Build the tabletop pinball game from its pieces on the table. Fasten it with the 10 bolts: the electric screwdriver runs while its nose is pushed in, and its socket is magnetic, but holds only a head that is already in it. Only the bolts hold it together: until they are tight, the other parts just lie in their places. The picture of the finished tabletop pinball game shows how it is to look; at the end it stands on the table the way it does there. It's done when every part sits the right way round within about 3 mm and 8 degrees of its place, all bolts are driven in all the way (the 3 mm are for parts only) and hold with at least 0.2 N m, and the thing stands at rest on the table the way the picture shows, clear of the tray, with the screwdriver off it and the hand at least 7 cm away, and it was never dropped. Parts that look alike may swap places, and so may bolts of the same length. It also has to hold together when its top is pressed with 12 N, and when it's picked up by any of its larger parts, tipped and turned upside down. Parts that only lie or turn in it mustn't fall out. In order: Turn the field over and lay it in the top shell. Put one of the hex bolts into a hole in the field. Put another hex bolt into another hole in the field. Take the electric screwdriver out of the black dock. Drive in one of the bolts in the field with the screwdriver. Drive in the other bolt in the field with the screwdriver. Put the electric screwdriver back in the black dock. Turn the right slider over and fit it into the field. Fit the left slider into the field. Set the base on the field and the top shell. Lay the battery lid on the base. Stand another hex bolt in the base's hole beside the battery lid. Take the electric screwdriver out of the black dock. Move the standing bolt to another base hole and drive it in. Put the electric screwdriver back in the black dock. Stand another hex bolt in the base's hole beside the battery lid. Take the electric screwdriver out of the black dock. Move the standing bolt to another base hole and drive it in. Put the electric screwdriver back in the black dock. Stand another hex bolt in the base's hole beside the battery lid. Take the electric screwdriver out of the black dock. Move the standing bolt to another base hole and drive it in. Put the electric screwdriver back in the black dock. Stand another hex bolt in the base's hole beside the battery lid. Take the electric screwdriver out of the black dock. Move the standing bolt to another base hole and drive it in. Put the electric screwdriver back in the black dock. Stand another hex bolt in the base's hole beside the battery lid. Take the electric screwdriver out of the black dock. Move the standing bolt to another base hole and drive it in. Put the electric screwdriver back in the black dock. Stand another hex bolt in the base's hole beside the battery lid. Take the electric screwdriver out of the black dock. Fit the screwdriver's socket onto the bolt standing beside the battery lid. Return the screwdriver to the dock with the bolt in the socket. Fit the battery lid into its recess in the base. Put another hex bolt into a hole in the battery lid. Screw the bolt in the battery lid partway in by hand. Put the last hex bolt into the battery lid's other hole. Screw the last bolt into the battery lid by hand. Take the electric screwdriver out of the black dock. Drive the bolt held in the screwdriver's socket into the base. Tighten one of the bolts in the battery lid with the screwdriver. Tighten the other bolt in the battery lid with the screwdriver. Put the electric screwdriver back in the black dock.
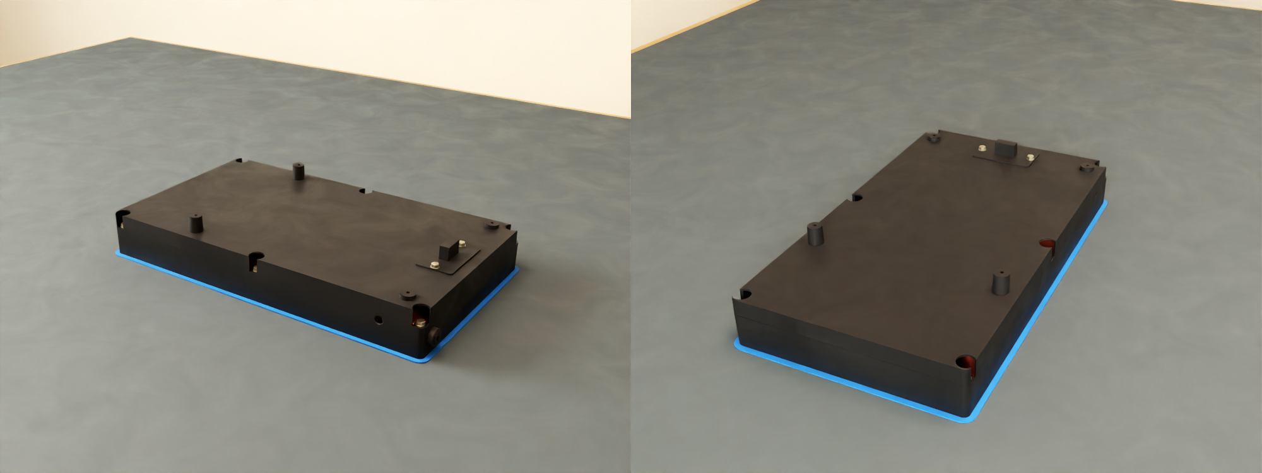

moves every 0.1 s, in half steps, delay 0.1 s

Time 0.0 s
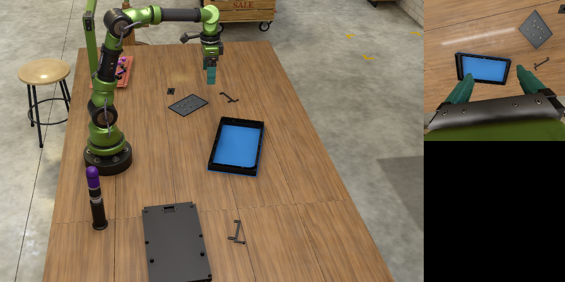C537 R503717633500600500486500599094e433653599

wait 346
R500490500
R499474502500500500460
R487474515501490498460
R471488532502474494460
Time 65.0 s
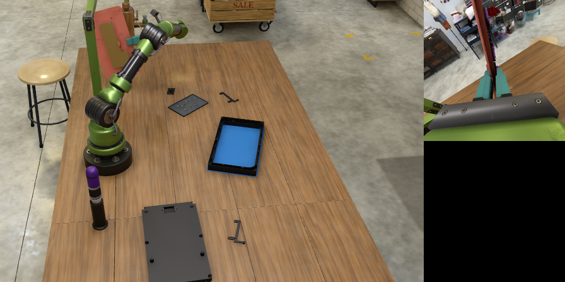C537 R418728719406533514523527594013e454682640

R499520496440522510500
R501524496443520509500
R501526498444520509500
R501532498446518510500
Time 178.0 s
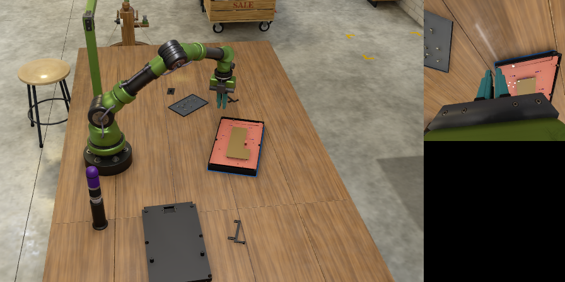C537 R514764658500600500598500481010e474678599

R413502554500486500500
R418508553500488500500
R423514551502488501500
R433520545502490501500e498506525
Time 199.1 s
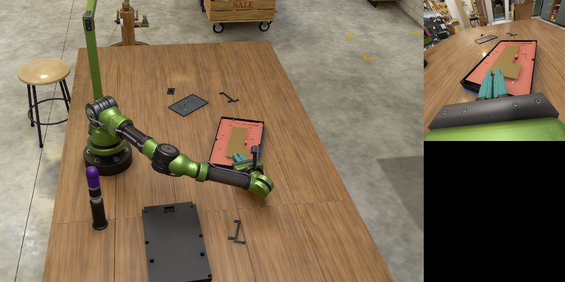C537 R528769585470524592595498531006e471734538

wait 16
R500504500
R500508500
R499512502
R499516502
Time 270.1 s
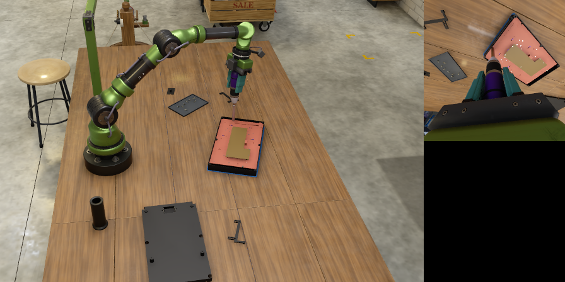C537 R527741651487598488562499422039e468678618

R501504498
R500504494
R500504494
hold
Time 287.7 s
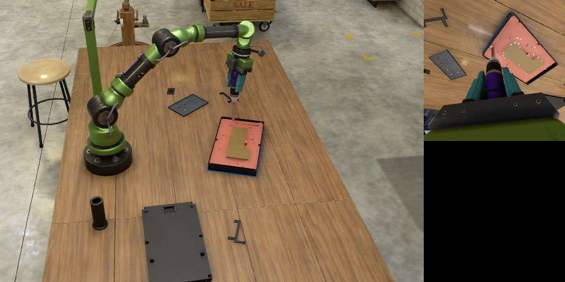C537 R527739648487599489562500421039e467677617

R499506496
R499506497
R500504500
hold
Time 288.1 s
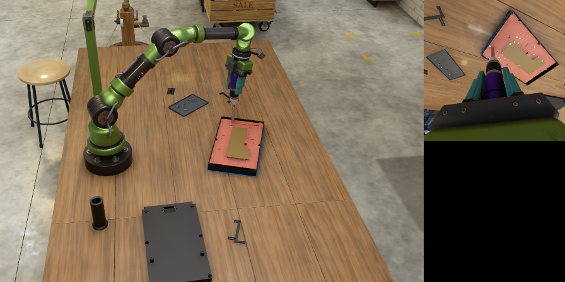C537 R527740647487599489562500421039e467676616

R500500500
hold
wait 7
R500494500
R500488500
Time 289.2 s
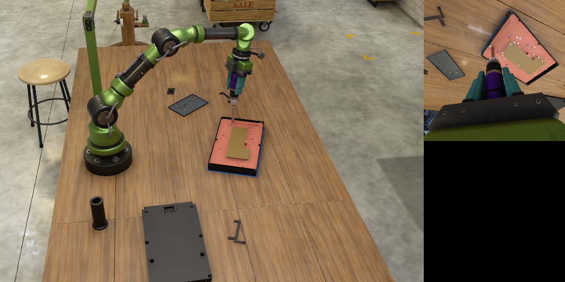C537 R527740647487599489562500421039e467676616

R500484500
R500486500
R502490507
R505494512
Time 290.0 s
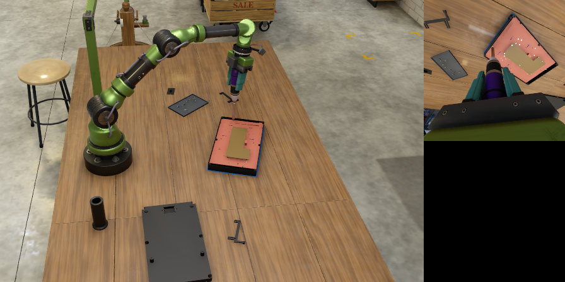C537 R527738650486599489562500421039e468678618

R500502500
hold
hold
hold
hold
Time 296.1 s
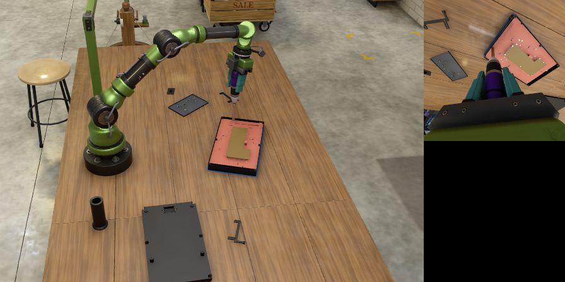C537 R527740650487599489562500421039e468678618

hold
hold
hold
hold
hold
hold
hold
hold
R500500500
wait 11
R500500500
hold
hold
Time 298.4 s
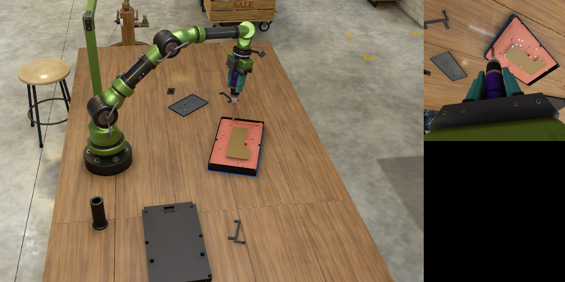C537 R527740650486599489562500421039e468678618

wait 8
R499498502
R499500502
hold
hold
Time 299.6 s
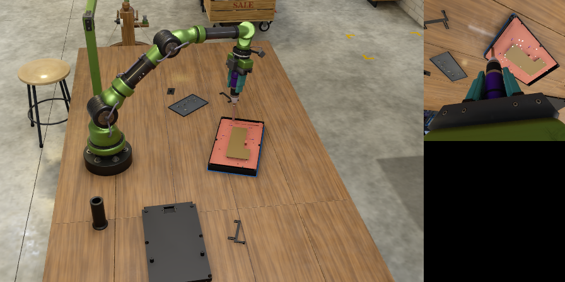C537 R527740651487598489562500421039e468678619

hold
hold
hold
hold
hold
hold
hold
hold
R500500500
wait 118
R500502500
R499502502
R499504502
R499508502
hold
R500506500
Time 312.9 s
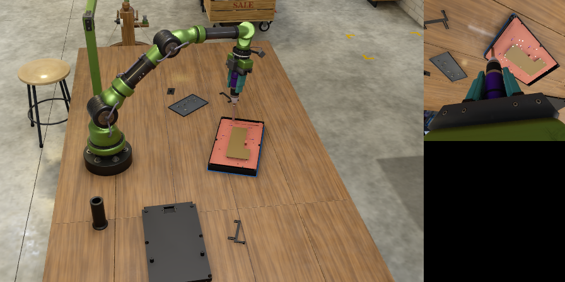C537 R527741651487598489562499421039e468678619

R500506500
hold
R500508500
hold
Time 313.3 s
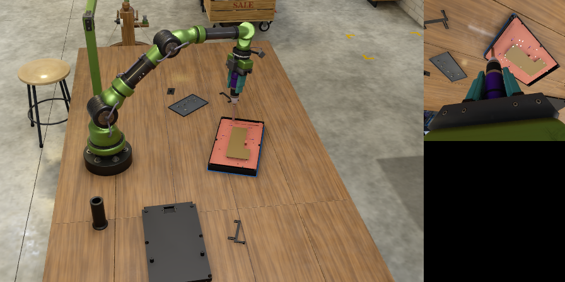C537 R527741651487598489562500422039e468678619

hold
hold
hold
R500508500
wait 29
R500506500
R499500502
R499498502
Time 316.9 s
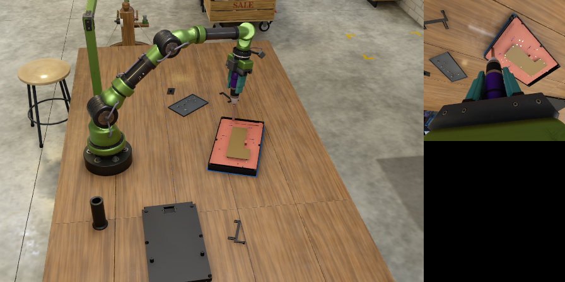C537 R527741651487598489562500421039e468678619

R499498502
hold
R498500499
R499498497
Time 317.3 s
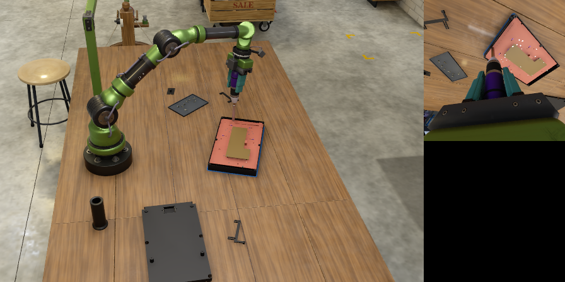C537 R527740651487598489562499421039e468679619

R503498499
hold
R502498501
R499498502
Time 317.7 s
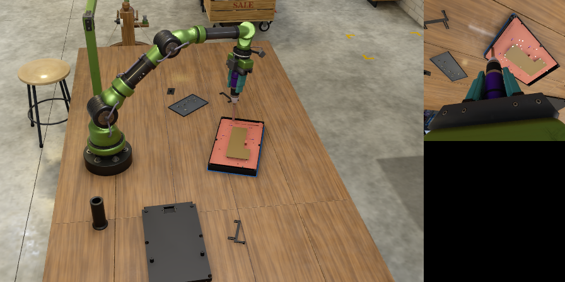C537 R527740651486598489562500421039e468679619

R497496501
hold
R499494497
R501494498
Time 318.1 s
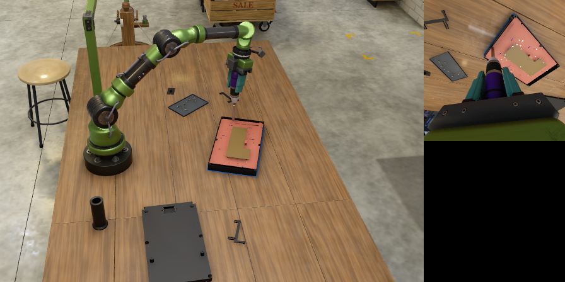C537 R527740651487599489562500422039e468678619

R502494501
hold
R501496503
R499496502
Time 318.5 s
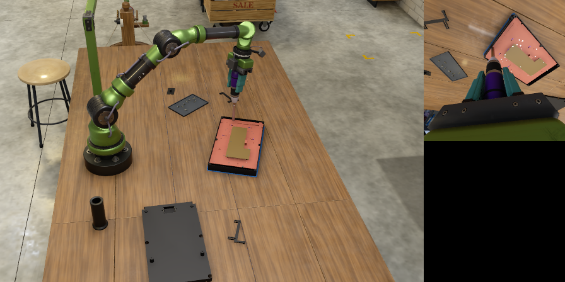C537 R527740651486598489562500421039e468679619

R497496501
R498496499
R501494498
hold
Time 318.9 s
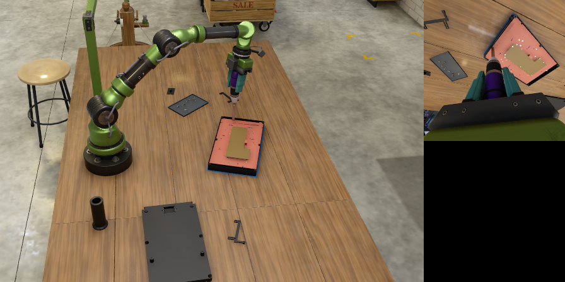C537 R527740651487599489562500421039e468678619

R502496501
R501494503
R499492502
R497494501
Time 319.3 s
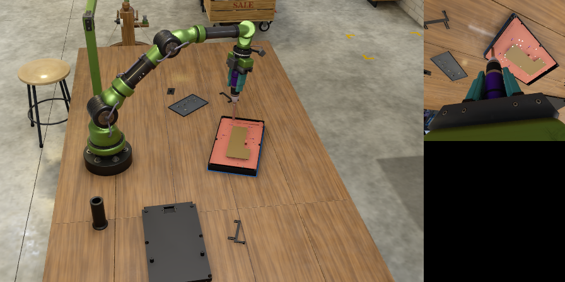C537 R528739651487598489562500421039e468679619

hold
hold
R500496500
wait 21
R500492500
R498490499
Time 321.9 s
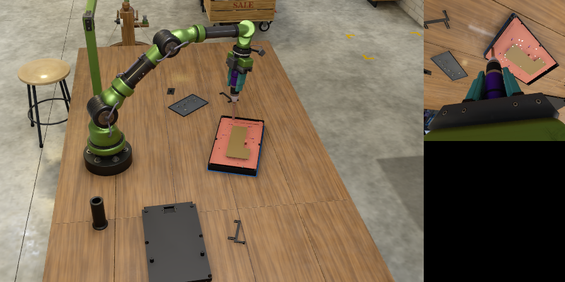C537 R527739651487598489562500421039e468678619

hold
hold
hold
hold
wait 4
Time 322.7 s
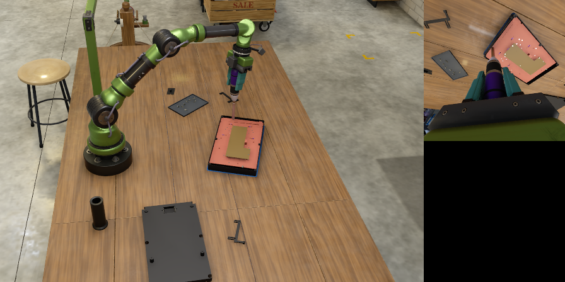C537 R527738651487599489562500421039e467678619

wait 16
R500500500
R502502501
R502504501
R500504500
R500506500
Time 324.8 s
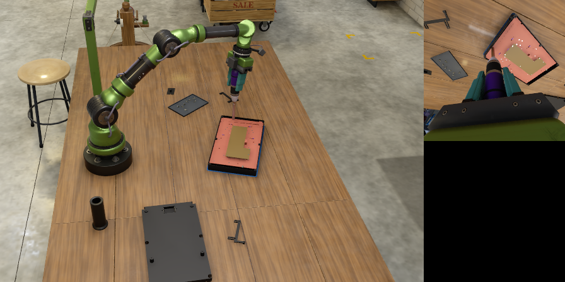C537 R527739651486598489562500421039e468678619

R500504500
R500506500
R500506500
R500504500
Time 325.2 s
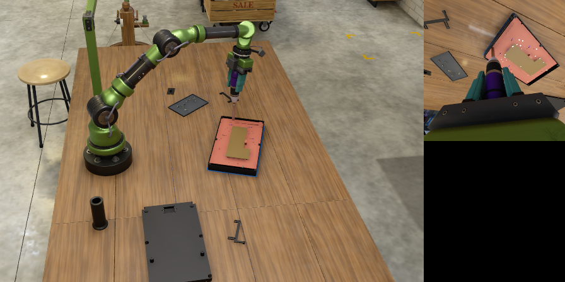C537 R527740651487599489562500421039e468678619

R500504500
R500506500
hold
R500504500
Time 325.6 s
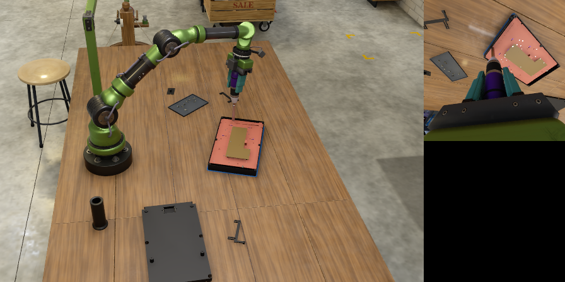C537 R527740651487599489562500421039e468678619

hold
R500506500
hold
R500504500
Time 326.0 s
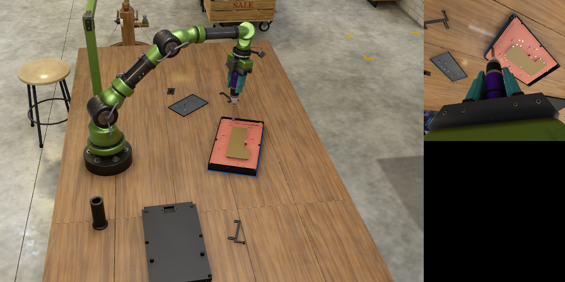C537 R527741651487599489562500421039e468678619

R500502500
hold
R500502500
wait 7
R497500501
hold
R498500499
R501498498
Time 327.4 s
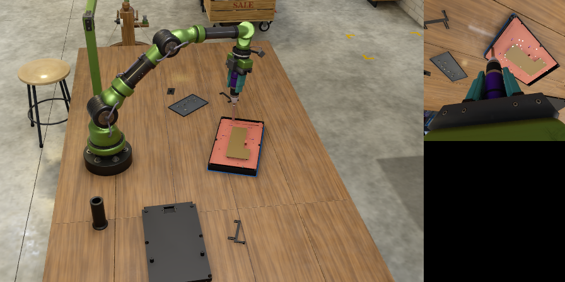C537 R527740651487599489562500421039e467678619

R503498499
R502498501
R499498502
hold
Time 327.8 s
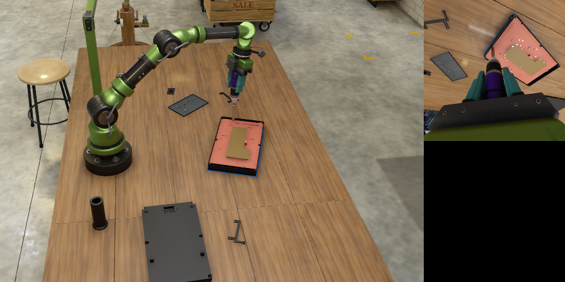C537 R527740651486598489562500421039e468678619

R498496499
hold
R501496498
hold
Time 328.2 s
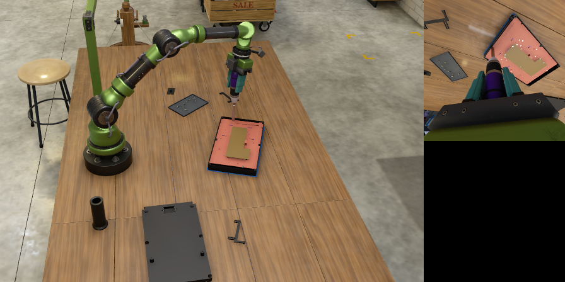C537 R527740651487599489562500421039e467678619

R502494501
R501494503
R497494501
R497494501
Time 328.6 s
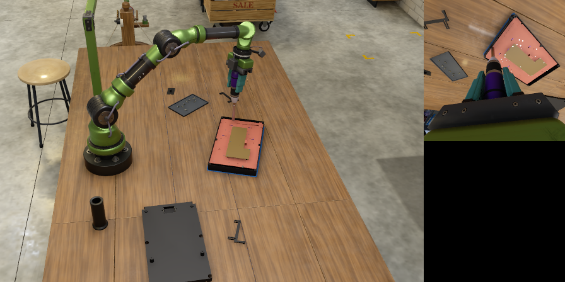C537 R527740651486598489562500421039e468679619

R499496497
hold
R503498499
R504496501
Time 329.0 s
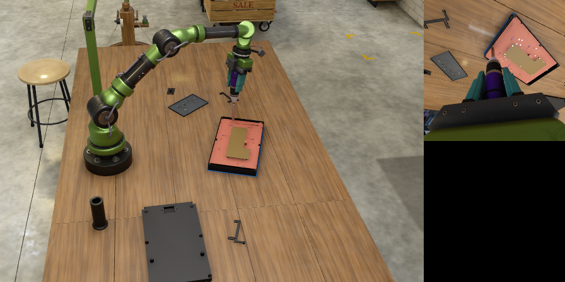C537 R527739650487599489562500421039e467678619

R501496503
hold
R498496499
hold
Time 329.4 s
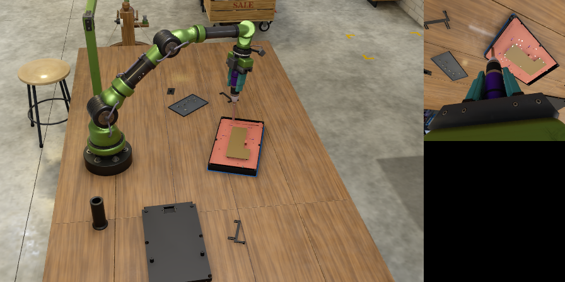C537 R527739651486599489562500421039e468678619

R501496498
hold
hold
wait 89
R498490499
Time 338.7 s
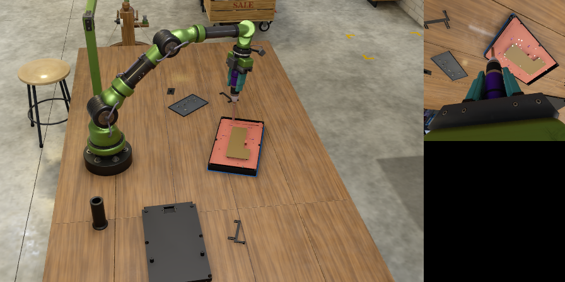C537 R527739650487599489562500421039e468678619

R497476495
R494466479500502500500
R489466456500506500500
R482466431500508500500
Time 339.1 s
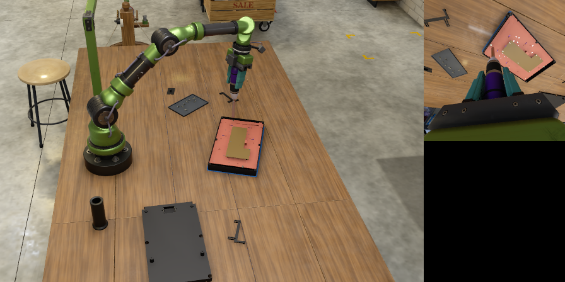C537 R526734647487599489561500421039e466676618

R480464414500508500500e465450447
R476464404500508500500
R471466400499508502500
R467470401499508502500
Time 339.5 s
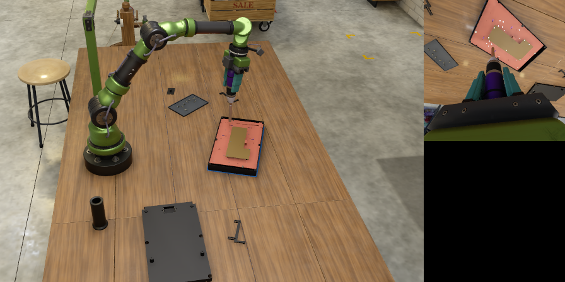C537 R522727628486599491556500417039e459666607

R463474406500510500500
R459476407500510500500
R455480405499510502500
R453484405499512502500
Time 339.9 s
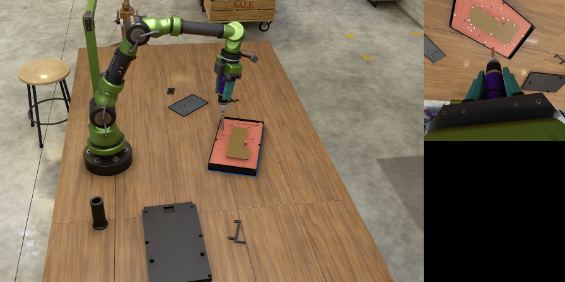C537 R513721607486599492550500413039e447658598

R456488404498512499500
R456490402498512499500
R456492402499514502500
R456494402499514502500
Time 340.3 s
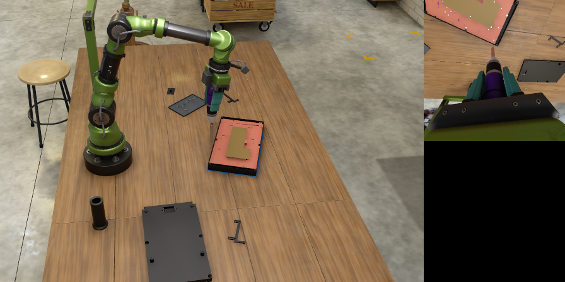C537 R503719585485599493541500409039e436653592

R454496401500514500500
R451498400500514500500
R448498401500516500500
R447498403500516500500
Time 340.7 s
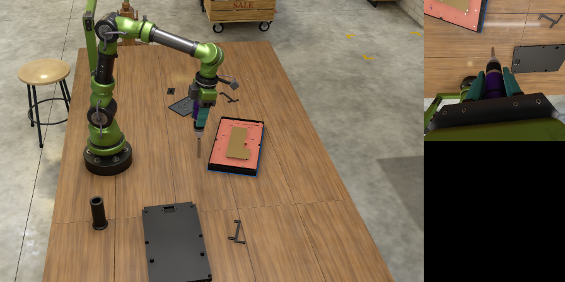C537 R493719563484599495531500405039e429652589

R446498407499514502500
R442496412497514501500
R435494414498516499500
R433496415500516500500
